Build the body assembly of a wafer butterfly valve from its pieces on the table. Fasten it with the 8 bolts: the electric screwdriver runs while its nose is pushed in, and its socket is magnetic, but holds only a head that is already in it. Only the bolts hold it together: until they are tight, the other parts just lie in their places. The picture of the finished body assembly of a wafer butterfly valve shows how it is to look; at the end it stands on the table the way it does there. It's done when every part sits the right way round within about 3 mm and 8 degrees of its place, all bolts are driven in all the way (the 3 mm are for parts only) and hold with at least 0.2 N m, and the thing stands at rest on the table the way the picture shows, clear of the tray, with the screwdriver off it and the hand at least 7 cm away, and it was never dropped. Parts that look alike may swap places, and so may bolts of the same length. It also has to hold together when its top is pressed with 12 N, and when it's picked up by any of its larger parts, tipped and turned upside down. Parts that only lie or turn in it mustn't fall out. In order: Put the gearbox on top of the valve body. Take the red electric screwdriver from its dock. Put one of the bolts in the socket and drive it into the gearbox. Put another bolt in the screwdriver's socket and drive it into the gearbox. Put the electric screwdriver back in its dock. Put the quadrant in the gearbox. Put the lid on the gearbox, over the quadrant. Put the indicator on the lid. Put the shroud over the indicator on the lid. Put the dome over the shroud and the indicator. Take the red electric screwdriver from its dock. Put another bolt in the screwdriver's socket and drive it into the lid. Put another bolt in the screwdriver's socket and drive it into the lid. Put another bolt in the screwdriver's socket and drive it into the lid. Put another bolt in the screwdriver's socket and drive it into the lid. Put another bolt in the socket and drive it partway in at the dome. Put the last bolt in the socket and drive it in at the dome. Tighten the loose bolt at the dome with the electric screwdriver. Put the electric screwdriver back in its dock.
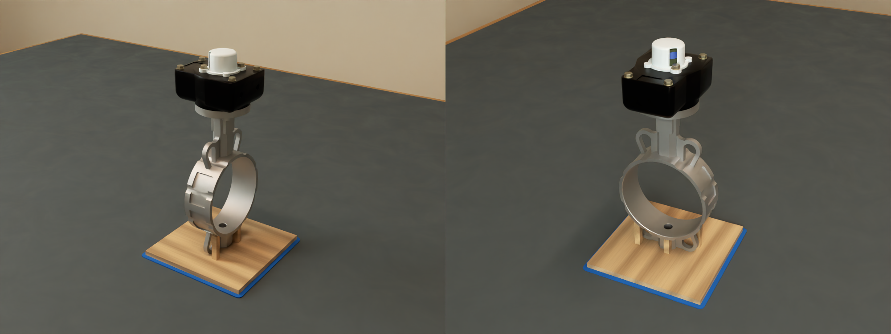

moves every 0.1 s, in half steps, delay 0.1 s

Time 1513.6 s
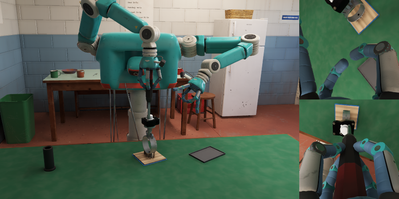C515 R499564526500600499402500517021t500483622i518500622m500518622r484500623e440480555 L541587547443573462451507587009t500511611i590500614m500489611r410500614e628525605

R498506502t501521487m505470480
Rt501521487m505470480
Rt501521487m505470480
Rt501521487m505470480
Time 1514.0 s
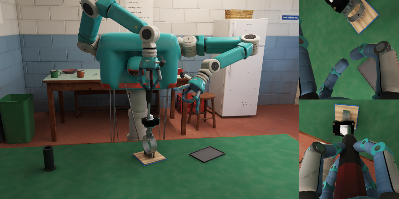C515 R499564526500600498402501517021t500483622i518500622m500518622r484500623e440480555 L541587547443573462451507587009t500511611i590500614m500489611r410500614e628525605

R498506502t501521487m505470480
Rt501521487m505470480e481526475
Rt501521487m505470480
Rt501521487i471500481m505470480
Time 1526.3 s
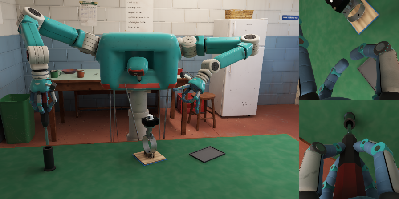C515 R395583502501600500400501491021t500483623i518500622m500517623r484500623e366498561 L541587547443573462451507587009t500511611i590500614m500489611r410500614e628525605

Rt501521487i469499479m504470480
R500496502t501521487i469499479m504470480
R500506500t501521487i469499479m504470480
R502518500t501521487i469499479m504470480
R502528500t501521487i469499479m504470480
R502534500t501521487i469499479m504470480
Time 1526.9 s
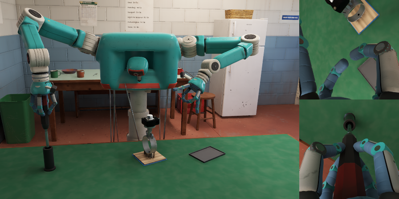C515 R396587501501600500400501491021t500483623i518500622m500517623r484500623e366500560 L541587547443573462451507587009t500511611i590500614m500489611r410500614e628525605

R500544500t501521487i469499479m504470480
R500556502t501521487i469499479m504470480r529499479
R501564504t501521487i469499479m504470480r530499479
R503562504t501521487i469499479m504470480
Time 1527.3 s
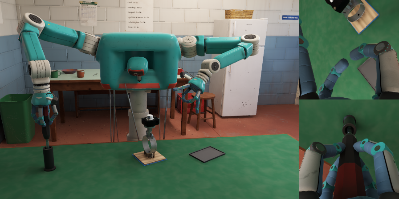C515 R396599501501600500400501491021t500483623i518500622m500517623r484500623e367505557 L541587547443573462451507587009t500511611i590500614m500489611r410500614e628525605

R503544504t501521488i470499480m504470481r529499480e511522484
R500524502t501521488i470499480m504470481r529499480
R498514500t501521488m504470481r529499480
R498512502t501521487i469499479m504470480r529499480
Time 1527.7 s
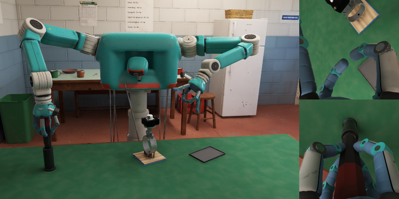C515 R396608502501600500400501491021t500483623i518500622m500518623r484500623e369510553 L541587547443573462451507587009t500511611i590500614m500489611r410500614e628525605

R500504502t501521487i469499479m504470480r529499480
Rt501521487i469499479m504470480r529499480
Rt501521487i469499479m504470480r529499480
Rt501521488i469499480m504470481r529499480
Rt501521488i470499480m504470481r529499480
Rt501521488i469499480m504470481r529499480
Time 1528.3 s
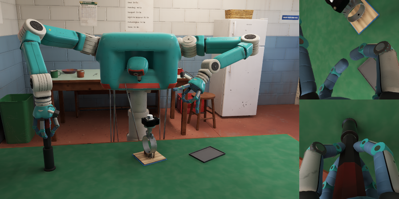C515 R396610502501600500400501491021t500483623i518500622m500517623r484500623e369512553 L541587547443573462451507587009t500511611i590500614m500489611r410500614e628525605

Rt501521487i469499479m504470480r529499480
Rt501521487i469499479m504470480r529499480
Rt501521487i469499479m504470480r529499480
Rt501521488i470499480m504470481r529499480
Rt501521488i470499480m504470481r529499480
Rt501521487i469499479m504470480r529499480
Rt501521487i469499479m504470480r529499480
Rt501521487i469499479m504470480r529499480
Rt501521488i470499480m504470481r529499480
Rt501521488i470499480m504470481r529499480
Rt501521487i469499479m504470480r529499480
Rt501521487i469499479m504470480r529499480
Rt501521487i469499479m504470480r529499480
Rt501521488i470499480m504470481r529499480
Rt501521488i470499480m504470481r529499480
Rt501521487i469499479m504470480r529499480
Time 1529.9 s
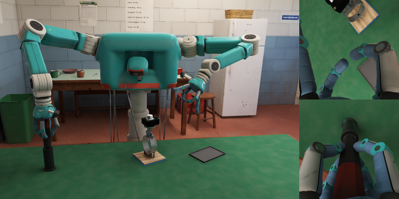C515 R396610502501600500400501491021t500483623i518500622m500517623r484500623e369512553 L541587547443573462451507587009t500511611i590500614m500489611r410500614e628525605

Rt501521487i469499479m504470480r529499480
Rt501521487i469499479m504470480r529499480
Rt501521488i470499480m504470481r529499480
Rt501521488i470499480m504470481r529499480
Rt501521487i469499479m504470480r529499480
Rt501521487i469499479m504470480r529499480
Rt501521487i469499479m504470480r529499480
Rt501521488i470499480m504470481r529499480
Rt501521488i470499480m504470481r529499480
Rt501521487i469499479m504470480r529499480
Rt501521487i469499479m504470480r529499480
Rt501521487i469499479m504470480r529499480
Rt501521487i470499479m504470480r529499480
Rt501521487i470499479m504470480r529499480
Rt501521487i470499479m504470480r529499480
Rt501521487i470499480m504470480r529499480
Rt501521487i470499480m504470480r529499480
Rt501521487i470499480m504470480r529499480
Rt501521487i470499480m504470480r529499480
Rt501521487i470499480m504470480r529499480
Rt501521487i470499480m504470480r529499480
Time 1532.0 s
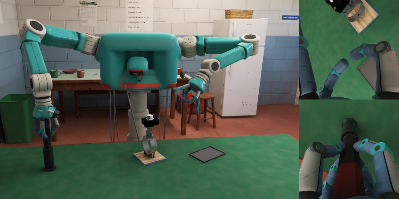C515 R396610502501600500400501491021t500483623i518500622m500517623r484500623e369512553 L541587547443573462451507587009t500511611i590500614m500489611r410500614e628525605

Rt501521487i470499480m504470480r529499480
Rt501520488i471499481m503471481r528499481
R500500502t500510495i485499493m502485493r515499493
Rt500499500i500500501m500500501r500500501
Rt500498500i501500500m500501500r499500500
Rt500497500i502500500m500503500r497500500
Rt500497499i503500499m500503499r497500499
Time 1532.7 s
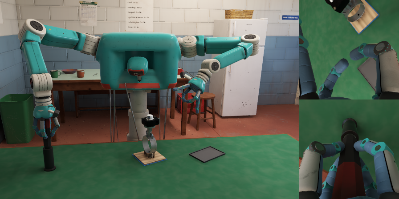C515 R396610502501600499400501491025t500481623i520500623m500519623r482500624e369512553 L541587547443573462451507587009t500511611i590500614m500489611r410500614e628525605

Rt500491500i509500500m500509500r490500500
Rt500485500i518500500m500516500r483500500
Ri514500500m500514500r485500500
Ri509500500
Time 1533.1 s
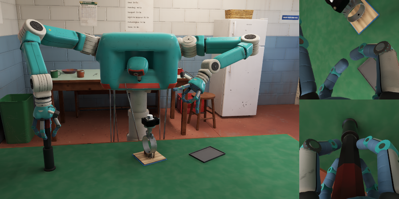C515 R396610502501600500400501491046t500470623i530500623m500529623r471500623e369512553 L541587547443573462451507587009t500511611i590500614m500489611r410500614e628525605

Rt500497500m500504500
hold
hold
hold
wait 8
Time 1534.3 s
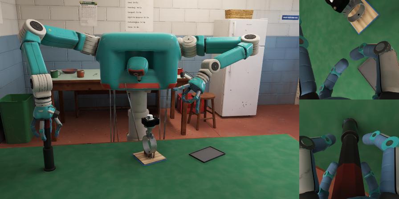C515 R396610502501600500400501491058t500464623i536500623m500535623r464500623e369512553 L541587547443573462451507587009t500511611i590500614m500489611r410500614e628525605

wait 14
R498480500 L509496503505500493500
R498460498 L521494504513500481500
R500436500 L529492505518500475500
R504418501 L534492506519500470500
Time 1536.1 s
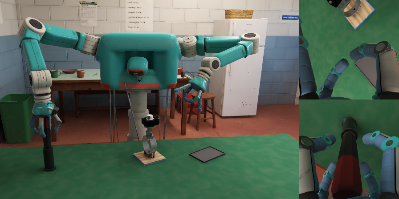C515 R396605501501600500400501491058t500464623i536500623m500535623r464500623e369510554 L544587547450580466451506587009t500511611i590500614m500489611r410500614e628523604

R504410501e494454521 L534492508519500470500
R502410502 L534492508519500470500
R500422502 L536492508519500470500
R500442502 L536492508519500470500
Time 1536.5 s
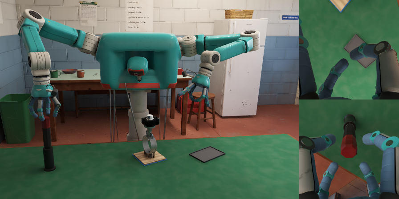C515 R396585501501600499400501491058t500464623i536500623m500535623r464500623e366499560 L553586549471594481452504588009t500511611i590500614m500489611r410500614e626519600

R498466502502500500500 L536492508519500470500
L534494506521500470500
R500494500 L531494505519500472500
L527492505516500475500
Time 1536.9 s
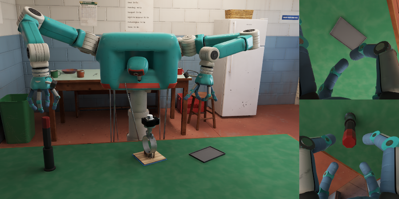C515 R396581502501600500400501491058t500464623i536500623m500535623r464500623e366498561 L560586550490599493453501588009t500511611i590500614m500489611r410500614e624518595

L519492505511500482500
L509494503
hold
L500498502
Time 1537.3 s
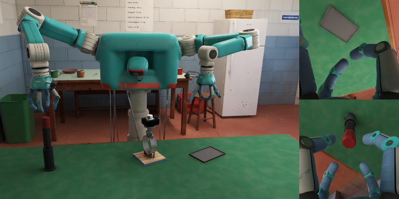C515 R396581501501600500400501491058t500464623i536500623m500535623r464500623e366498561 L564585551500600500453500588009t500511611i590500614m500489611r410500614e622517591

hold
hold
hold
hold
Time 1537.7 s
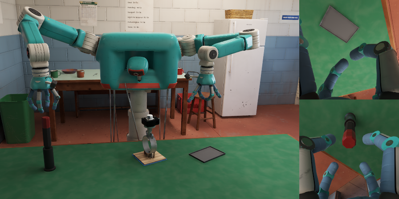C515 R396581501501600500400501491058t500464623i536500623m500535623r464500623e366498561 L564585551500600500453500588009t500511611i590500614m500489611r410500614e622517591

hold
hold
hold
hold
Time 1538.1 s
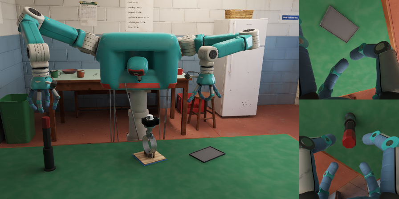C515 R396581501501600500400501491058t500464623i536500623m500535623r464500623e366498561 L564585551500600500453500588009t500511611i590500614m500489611r410500614e622517591

done
